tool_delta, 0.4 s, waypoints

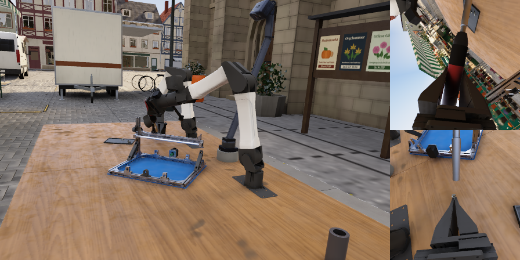R -168 347 1445, 10 60 -79, -99 0 -12, 2. L -193 207 1320, -81 25 52, -28 63 -72, 31. Camera 408, 1 21 98, 100 -5 0

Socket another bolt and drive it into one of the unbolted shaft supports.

R511504501495506520498 L500501500500499501490
